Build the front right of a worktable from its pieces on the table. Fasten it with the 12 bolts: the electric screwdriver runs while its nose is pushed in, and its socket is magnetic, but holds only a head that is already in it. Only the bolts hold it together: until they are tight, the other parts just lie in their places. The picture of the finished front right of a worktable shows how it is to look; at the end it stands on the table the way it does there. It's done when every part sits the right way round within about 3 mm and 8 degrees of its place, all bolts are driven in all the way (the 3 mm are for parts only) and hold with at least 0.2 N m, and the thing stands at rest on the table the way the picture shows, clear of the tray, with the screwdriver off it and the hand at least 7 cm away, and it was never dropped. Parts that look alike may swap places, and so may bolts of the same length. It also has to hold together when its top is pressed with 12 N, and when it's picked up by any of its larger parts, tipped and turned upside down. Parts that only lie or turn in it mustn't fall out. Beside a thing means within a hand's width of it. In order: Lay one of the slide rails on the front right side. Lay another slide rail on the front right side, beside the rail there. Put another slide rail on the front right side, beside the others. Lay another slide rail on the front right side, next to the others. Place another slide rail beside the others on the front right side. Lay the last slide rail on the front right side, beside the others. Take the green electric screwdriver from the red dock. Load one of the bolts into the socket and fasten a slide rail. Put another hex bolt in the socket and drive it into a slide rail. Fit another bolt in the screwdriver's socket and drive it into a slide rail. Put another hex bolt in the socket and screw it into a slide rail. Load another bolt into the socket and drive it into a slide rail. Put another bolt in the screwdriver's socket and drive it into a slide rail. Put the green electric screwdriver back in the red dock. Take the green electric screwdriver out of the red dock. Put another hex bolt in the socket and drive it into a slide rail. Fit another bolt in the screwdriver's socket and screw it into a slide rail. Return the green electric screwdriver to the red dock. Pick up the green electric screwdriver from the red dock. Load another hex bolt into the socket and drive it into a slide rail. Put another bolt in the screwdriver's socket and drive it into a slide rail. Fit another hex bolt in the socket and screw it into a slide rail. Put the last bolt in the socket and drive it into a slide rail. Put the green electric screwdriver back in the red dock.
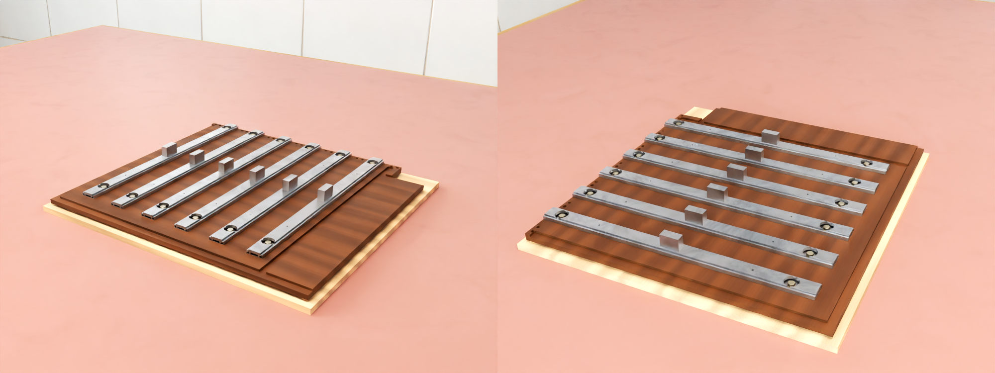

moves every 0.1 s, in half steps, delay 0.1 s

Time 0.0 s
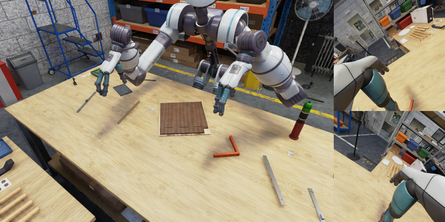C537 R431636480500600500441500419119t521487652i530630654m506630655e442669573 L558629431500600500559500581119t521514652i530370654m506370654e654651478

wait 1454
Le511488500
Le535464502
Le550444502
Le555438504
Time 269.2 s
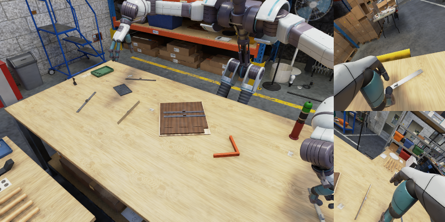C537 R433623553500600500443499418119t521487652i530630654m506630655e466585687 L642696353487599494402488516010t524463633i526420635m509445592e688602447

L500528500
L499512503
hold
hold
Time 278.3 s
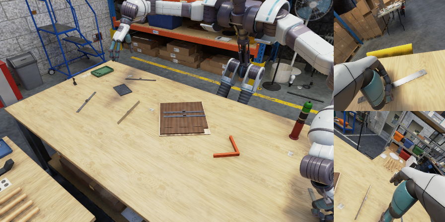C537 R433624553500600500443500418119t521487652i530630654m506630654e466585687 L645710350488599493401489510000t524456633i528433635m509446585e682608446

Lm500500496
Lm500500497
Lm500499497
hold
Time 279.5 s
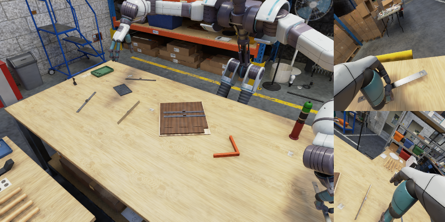C537 R433624553500600500443500418119t521487652i530630654m506630654e466585687 L644697352488599494402489514000t524456633i528433635m509444579e688603447

L466482546501536502500
L466492551501538502500e543480515
L467496555501538502500
L465498556501538502500
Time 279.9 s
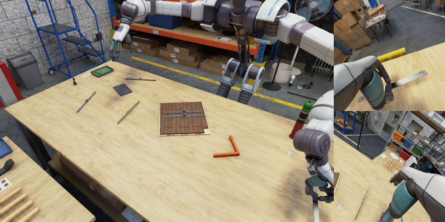C537 R433624553500600500443500418119t521487652i530630654m506630655e466585687 L637693361487599497408489538000t524456633i528433635m509444579e697599450

L465498556502540499500
L464498554502540499500
L462500555501538502500
L461502554501538502500
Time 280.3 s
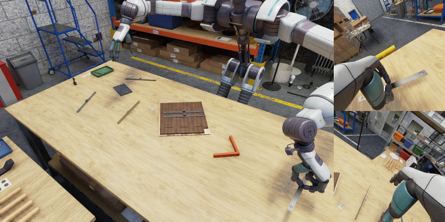C537 R433624553500600500443500418119t521487652i530630654m506630654e467585687 L629692374488599501423490563000t524456633i528433635m509444579e704597453

L461502554501540502500
L462502555501540502500
L461502558501538502500
L461500558501538502500e516490507
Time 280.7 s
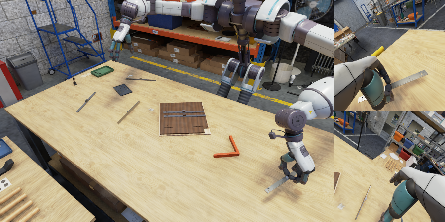C537 R433624553500600500443500418119t521487652i530630654m506630654e466585687 L621693386488599504445490583000t524456633i528433635m509444579e709596456

L460500556501540502500
L461498554501540502500
L465500552503538501500
L466500551503538501500t501493497
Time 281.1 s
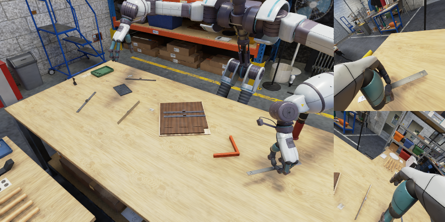C537 R433623553500600500443499418119t521487652i530630654m506630654e466585687 L612693398490599508471490595000t524456633i528433635m509444579e712595457

L466498553501540502500
L465498552500540500500
L462500551500538500500
L459500550501538502500
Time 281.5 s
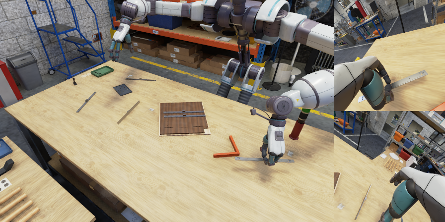C537 R433624553500600500443500418119t521487652i530630654m506630655e466585687 L605693409493599511500489599000t524456633i528433635m509444579e714595459

L460502552501540502500
L462502555501540502500e497494499
L464500554501538502500
L463498553501538502500
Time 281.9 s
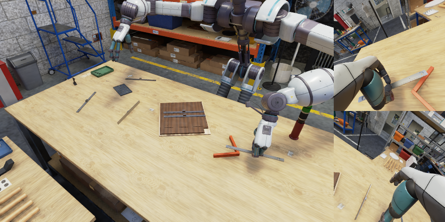C537 R433624553500600500443500418119t521487652i530630654m506630655e466585687 L597693421496599512529489595000t524456633i528433635m509444579e714595458

L464502554502538499500
L461498554501540502500
L460498556501540502500
L462498555503538501500
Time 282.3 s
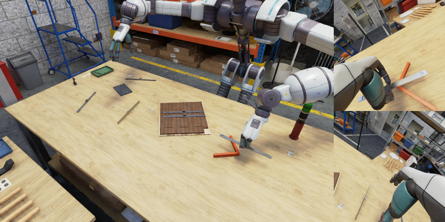C537 R433624553500600500443500418119t521487652i530630654m506630654e467584687 L589693432500599513555490583000t524456633i528433635m509444579e712596457

L463496553503538501500
L465496552500538500500
L464498554500540500500e476498486
L460500556503540501500
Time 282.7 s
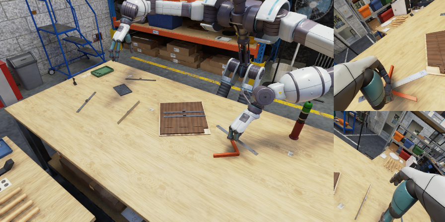C537 R433624553500600500443500418119t521487652i530630654m506630655e467584687 L581692444504599512577489563000t524455633i528433635m509444579e708597455

L459502555503538501500
L462504555500538500500
L463502557500540500500
L463500557503540501500
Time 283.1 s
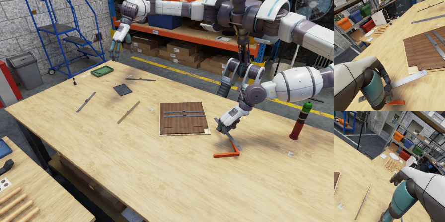C537 R433624553500600500443500418119t521487652i530630654m506630654e467585687 L573693456507599510592489538000t524455633i528433635m509444579e701598452

L462500555503538501500e454500480
L461500554500538500500
L460496552500538500500
L460496552503540501500
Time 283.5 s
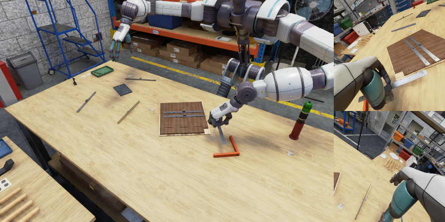C537 R433624553500600500443500418119t521487652i530630654m506630655e466585687 L565693468510599508599489510000t524455633i528433635m509444579e692599448

L461500554503540501500
L462502555500538500500e437500482
L464500554500538500500
L464498554502538499500
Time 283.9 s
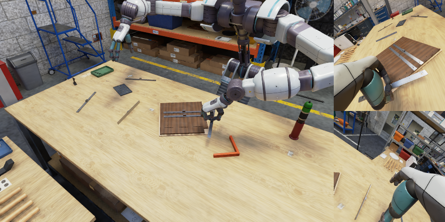C537 R433624553500600500443500418119t521487652i530630654m506630655e466585687 L556693480512599505598489481000t524455633i528433635m509444579e680599444

L465498556502540499500
L465496556500540500500
L464498554500538500500e426502491
L464498554502538499500
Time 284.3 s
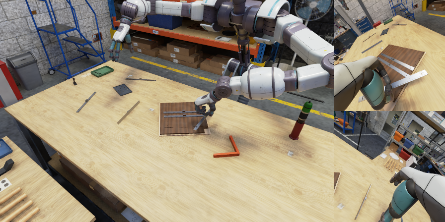C537 R433624553500600500443500418119t521487652i530630654m506630654e466585687 L549693492513599501587489453000t524455633i528433635m509444579e665601441

L463498557502538499500
L465498556500538500500
L466498553500540500500
L466500553500540500500e419506506
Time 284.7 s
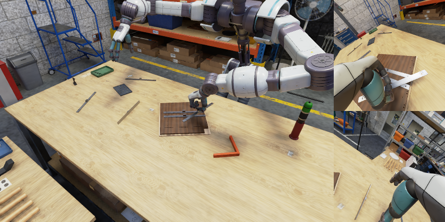C537 R433624553500600500443500418119t521487652i530630654m506630655e466585687 L541692503513599497571489430000t524455633i528433635m509444579e649602440

L464502554502538499500
L461502554502538499500
L461504554500538500500e415514515
L461498554500538500500
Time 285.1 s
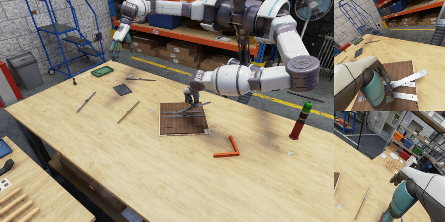C537 R433624553500600500443500418119t521487652i530630654m506630654e467584687 L534693515512599494547489412000t524455633i528433635m509444579e631605442

L465496556500540500500
L466506553500536500500e418512525
L467520548500532500500
L475530532500522500500
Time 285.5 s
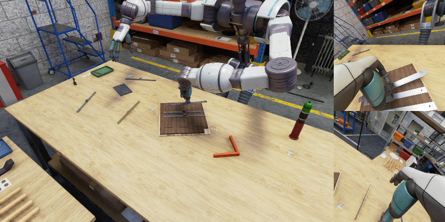C537 R433624553500600500443500418119t521487652i530630654m506630655e466585687 L526693526510599491520489403000t524455633i528433635m509444579e613607447

L487536514
L499530503
hold
L502502499
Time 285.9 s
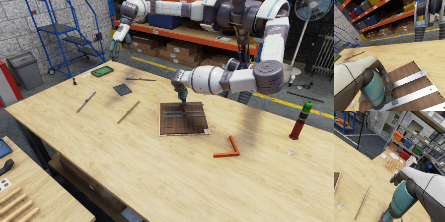C537 R432624553500600500443500418119t521487652i530630654m506630654e466585687 L522700531509599490510489401000t524455633i528433635m509444579e606612451

hold
hold
hold
hold
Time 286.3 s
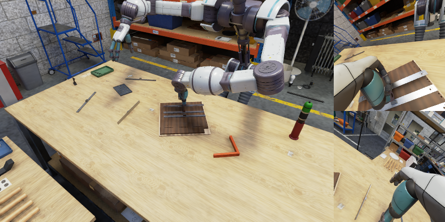C537 R433624553500600500443500418119t521487652i530630654m506630654e466585687 L522701531509599490511489401000t524455633i528433635m509444579e606613451

hold
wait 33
Li501506497
hold
hold
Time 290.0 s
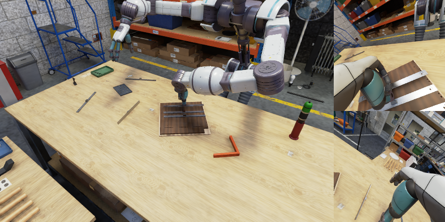C537 R433624553500600500443500418119t521487652i530630654m506630655e466585687 L522701531509599490511489401000t524455633i528433635m509444579e606613450

hold
hold
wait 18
L500502500e497494499
L501512502500496500500
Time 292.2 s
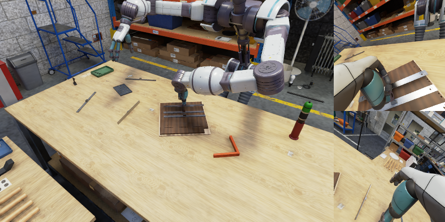C537 R433624553500600500443500418119t521487652i530630654m506630654e466585687 L522701531509599490511489401000t524455633i527433636m509444579e606613450

L501518502500494500500
L502520499
L499518498500498500500
L497516499500498500500
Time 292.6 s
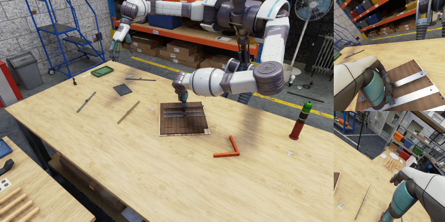C537 R433624553500600500443500418119t521487652i530630654m506630654e466585687 L522704531509599491513489401000t524455633i527433636m509444579e606614451

L497510499
hold
Lt502492496i501506497
hold
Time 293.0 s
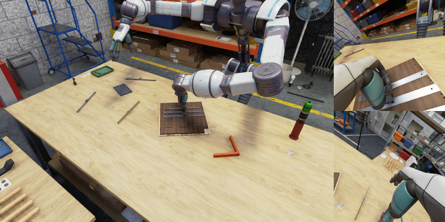C537 R433624553500600500443500418119t521487652i530630654m506630655e466585687 L522706531509599491514489402000t524455633i528433635m509444579e606615451

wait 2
Lt501494497i501505498
Lt500498499i500502499
Lt500501500i500499500
hold
Lt500501500i500498500
Lt500502500
Lt500503500i499497500m500500501
Lt500506500i499492500m500501506
Lt500504500m500500507
Lt500501500m500500507
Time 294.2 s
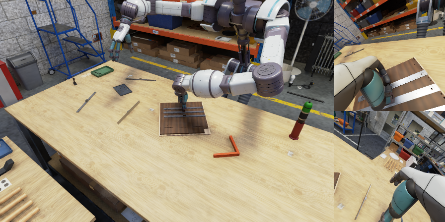C537 R433624553500600500443500418119t521487652i530630654m506630655e466585687 L522706531509599491514489402004t524460633i527427635m509445582e606615451

Lm500500507
Lm500501506
Lm500501505
hold
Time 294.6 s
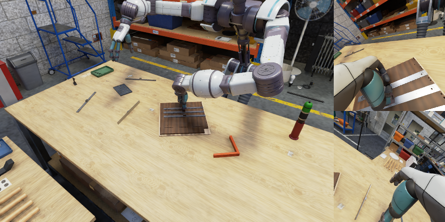C537 R433624553500600500443500418119t521487652i530630654m506630654e466585687 L522706530509599491514489402006t524460633i527424635m509445591e606615451

hold
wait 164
Ri498500500m500488500
Ri495500500m500459491
Ri493500499m501434465
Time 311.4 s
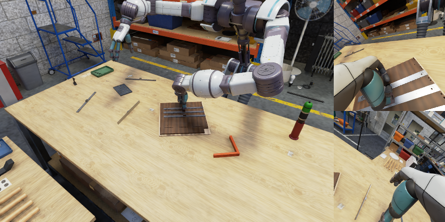C537 R433624553500600500443500418119t521486652i529630654m506623654e466585687 L522706530509599491514489402005t524460633i527424635m509445593e606615451

Ri494500499m502441445
Rm499469454
Ri497502499m501489473
Ri499501500m502498490
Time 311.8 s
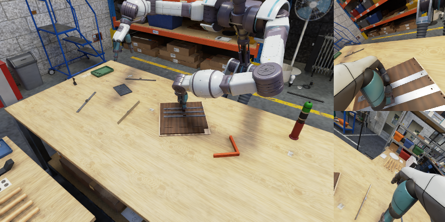C537 R433624553500600500443500418086t521486652i522629653m507556600e466585687 L522706530509599491514489402005t524460633i527424635m509445593e606615451

Rm501499495
hold
hold
hold
R500502500t500502501i500498501 L500496500
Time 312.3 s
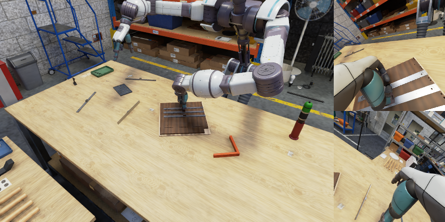C537 R433624553500600500443500418086t521486652i522630653m508555593e466585687 L522706530509599491514489402005t524460633i527424635m509445593e606615451

R499508498500494500500t500505502i499494502 L500482500
R499516494500490500500t500508501i499491502 L500464496500498500500e503476494
R499526489501484497500t500510501i500491501 L502444487500494500500
R501534486501476497500t500510500i500491500 L510432474501488502500
